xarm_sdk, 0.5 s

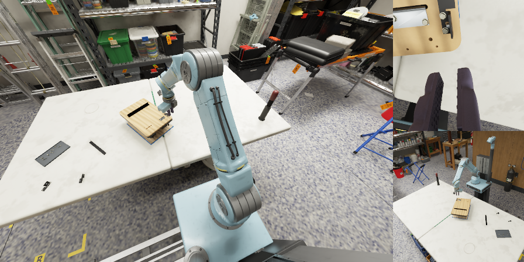R 610 103 150, 1 1 -100, 60 -80 0, 16. Base. Camera 11 159 696, 59 -21 -78, -34 -94 0
arm.set_servo_cartesian([610.5, 103.1, 150.2, 179.9, -0.6, 37.0])
arm.set_gripper_position(191)
base.move(0.0, 0.0, 0.0)

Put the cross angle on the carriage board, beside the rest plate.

arm.set_servo_cartesian([610.4, 103.1, 150.2, 179.9, -0.6, 37.1])
base.move(0.1, 33.6, 0.0)
